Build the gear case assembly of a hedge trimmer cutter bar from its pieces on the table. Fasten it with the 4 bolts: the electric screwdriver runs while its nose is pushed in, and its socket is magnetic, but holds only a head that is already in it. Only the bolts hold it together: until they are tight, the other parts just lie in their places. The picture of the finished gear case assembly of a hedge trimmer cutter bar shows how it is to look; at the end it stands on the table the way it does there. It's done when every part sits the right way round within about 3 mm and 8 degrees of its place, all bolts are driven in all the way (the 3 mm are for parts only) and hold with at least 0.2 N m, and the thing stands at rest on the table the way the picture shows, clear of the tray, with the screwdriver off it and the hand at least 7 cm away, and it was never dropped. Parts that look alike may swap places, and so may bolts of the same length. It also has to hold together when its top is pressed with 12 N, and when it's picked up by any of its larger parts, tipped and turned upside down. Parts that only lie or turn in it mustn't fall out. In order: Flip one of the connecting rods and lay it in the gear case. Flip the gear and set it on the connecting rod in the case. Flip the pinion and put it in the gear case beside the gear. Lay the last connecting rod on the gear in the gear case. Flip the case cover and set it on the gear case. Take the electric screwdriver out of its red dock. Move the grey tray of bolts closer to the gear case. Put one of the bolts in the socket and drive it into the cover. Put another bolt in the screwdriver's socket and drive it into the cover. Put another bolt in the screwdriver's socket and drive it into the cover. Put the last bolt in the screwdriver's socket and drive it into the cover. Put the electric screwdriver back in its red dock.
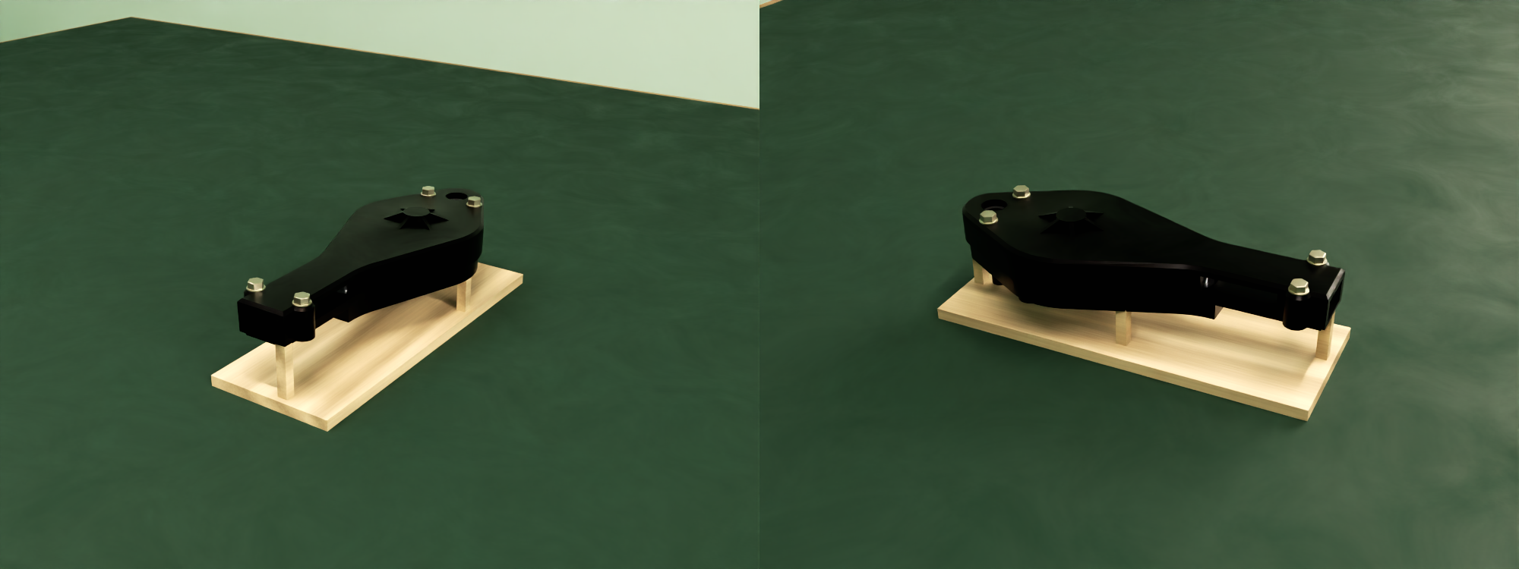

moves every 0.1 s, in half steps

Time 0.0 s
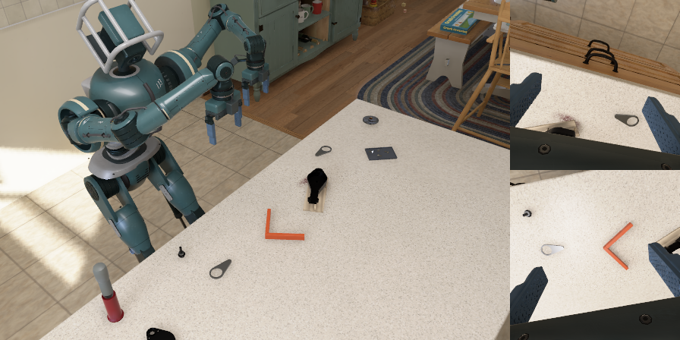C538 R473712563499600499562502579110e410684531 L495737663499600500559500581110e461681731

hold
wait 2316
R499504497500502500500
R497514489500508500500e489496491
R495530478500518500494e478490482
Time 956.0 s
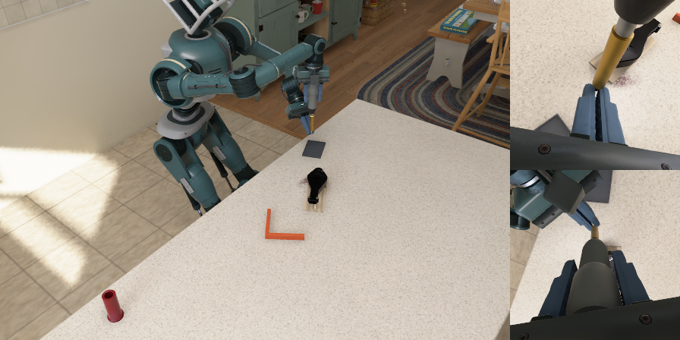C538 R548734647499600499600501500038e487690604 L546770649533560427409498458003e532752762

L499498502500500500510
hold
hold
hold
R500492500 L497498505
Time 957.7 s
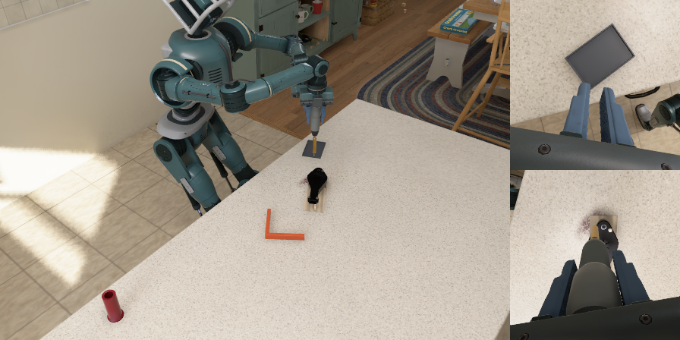C538 R548742621499600499600501500038e479695590 L548770684517591463409499458013e534734778

R500534469 L518512577535500515500
R498536480 L516510576535500515500
R499534490 L514508575534498514500
R499528497 L512506564528500513500
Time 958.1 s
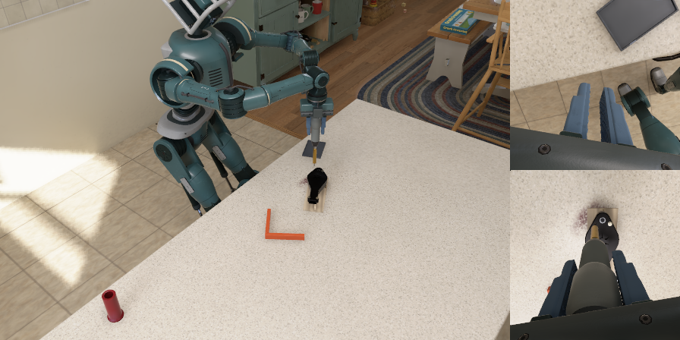C538 R548750615499600499600501500038e477699588 L552772702506599489410500457013e535730780

R500520500 L508506548521500508500
R500512500 L505504527513500506500
hold
hold
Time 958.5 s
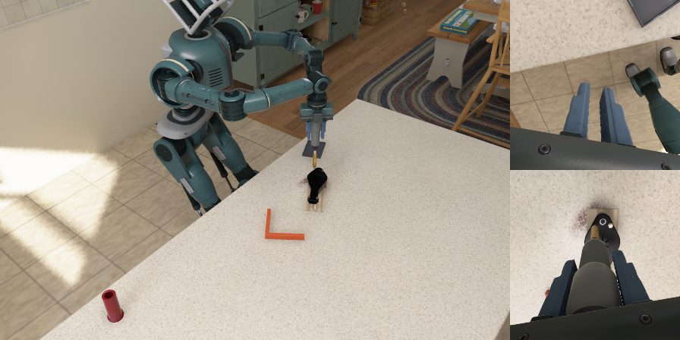C538 R548754615499600499600501500038e477701588 L553773708501600499410500457013e535729781

L500500500
hold
hold
hold
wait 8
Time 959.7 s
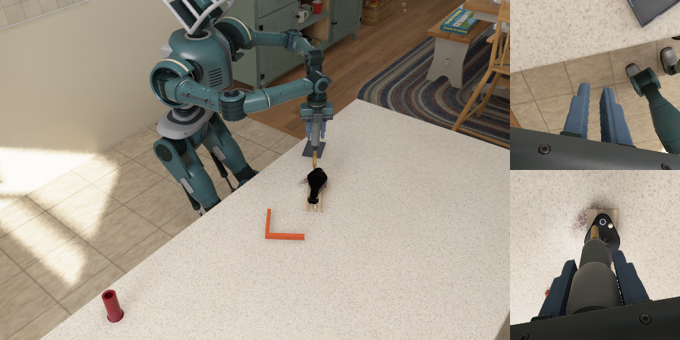C538 R548754615499600499600501500038e477701588 L553773708501600499410500457013e535729781

hold
hold
hold
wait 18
R500500500
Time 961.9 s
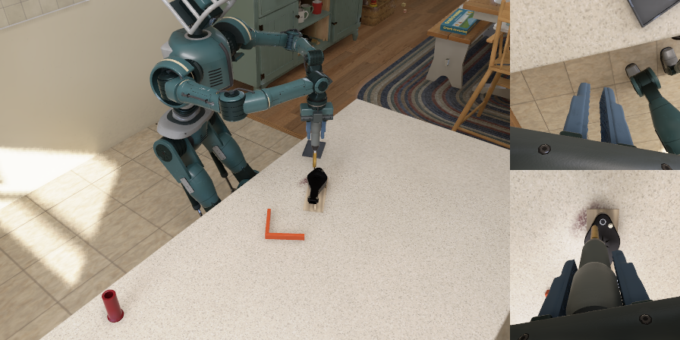C538 R548754615499600499600501500038e477701588 L553773708501600499410500457013e535729781

R500502500
R500502500
hold
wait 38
R500500500
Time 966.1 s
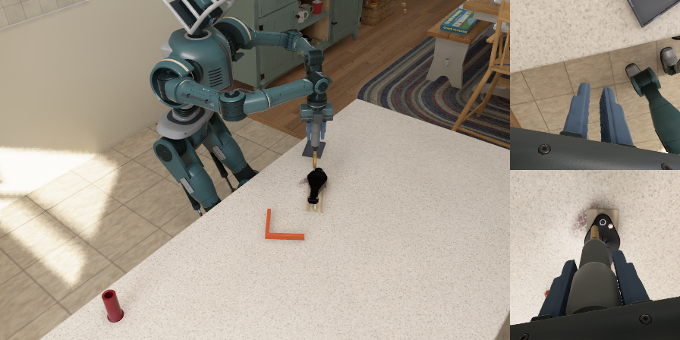C538 R548754615499600499600501500038e477701588 L553773708501600499410500457013e535729781

R500502500
R500506500
hold
hold
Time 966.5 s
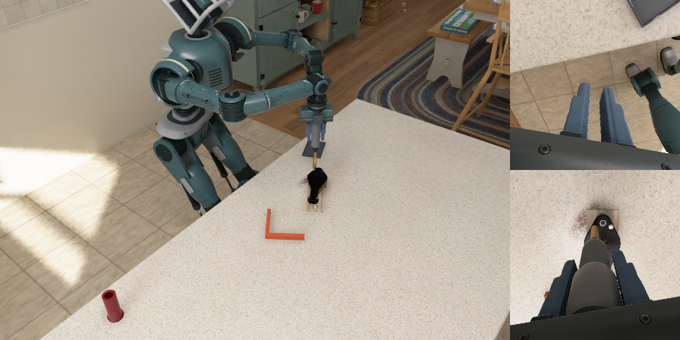C538 R548755615499600499600501500038e478702588 L553773708501600499410500457013e535729781

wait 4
R500498500
R500500500
R500504500
R500508500
R499512502
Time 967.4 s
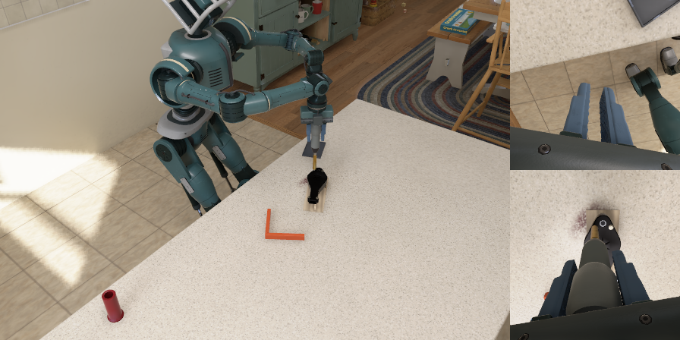C538 R548756615499600499600501500038e478702588 L553773708501600499410500457013e535729781

R499510502
R500510500
hold
R500508500
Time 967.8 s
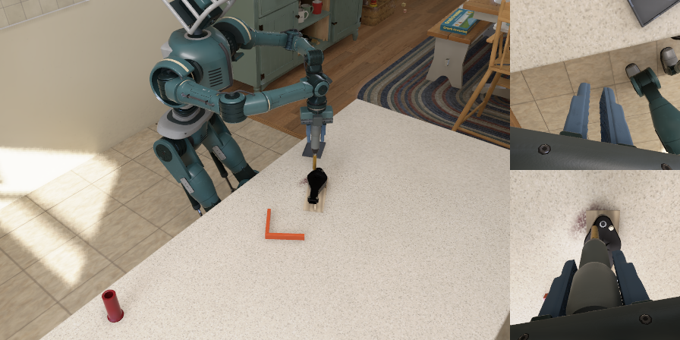C538 R548757615499600499600501500038e478703588 L553773709501600499410500457013e535729781

hold
R500508500
hold
hold
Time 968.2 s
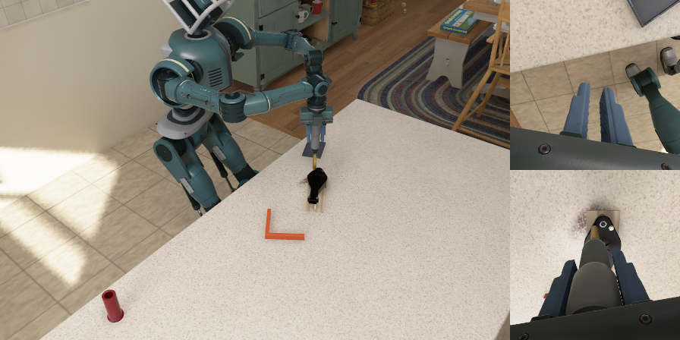C538 R548757616499600499600501500038e478703588 L553773709501600499410500457013e535729781

R500510500
hold
hold
hold
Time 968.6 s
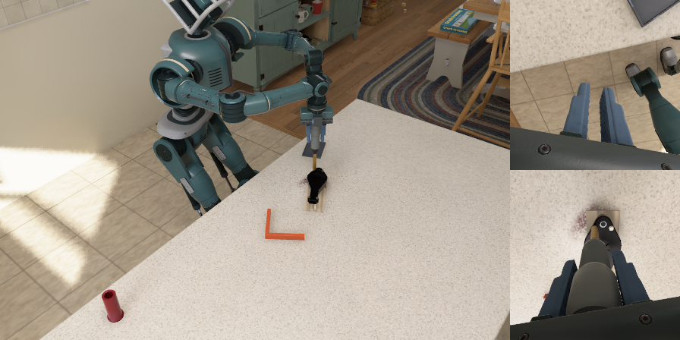C538 R548757616499600499600501500038e478703588 L553773709501600499410500457013e535729781

R498510499
hold
hold
hold
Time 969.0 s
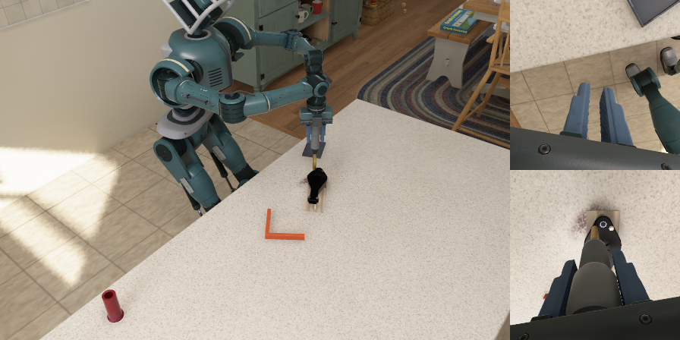C538 R548758616499600499600501500038e477703588 L553773709501600499410500457013e535729781

R501510498
hold
R500510500
hold
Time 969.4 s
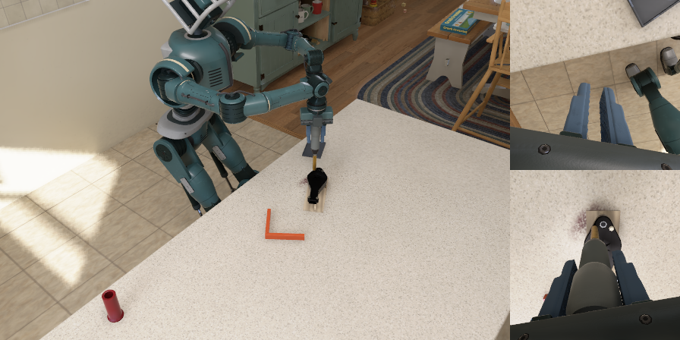C538 R548758615499600499600501500038e478703588 L553773709501600499410500457013e535729781

R500510500
hold
hold
hold
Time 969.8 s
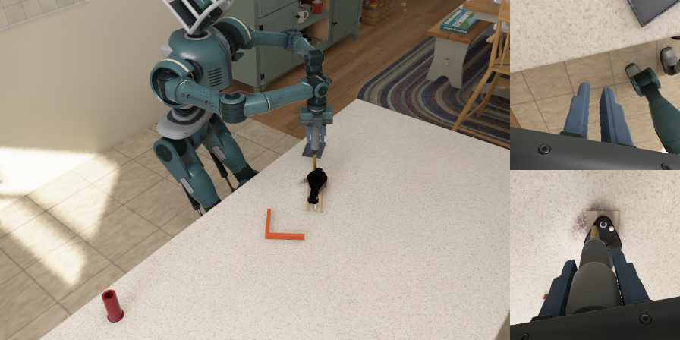C538 R548758616499600499600501500038e478703588 L553773709501600499410500457013e535729781

hold
hold
R500510500
hold
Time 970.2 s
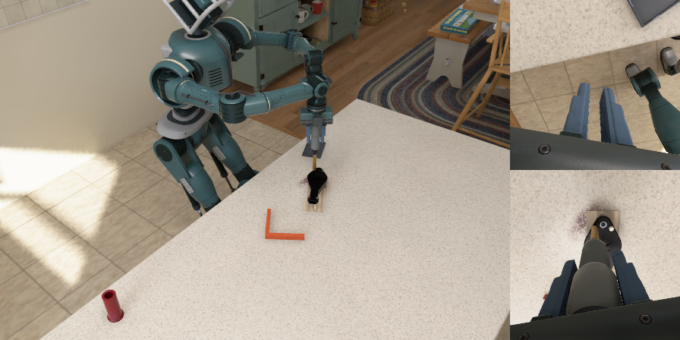C538 R548758616499600499600501500038e478703588 L553773709501600499410500457013e535729781

hold
hold
hold
hold
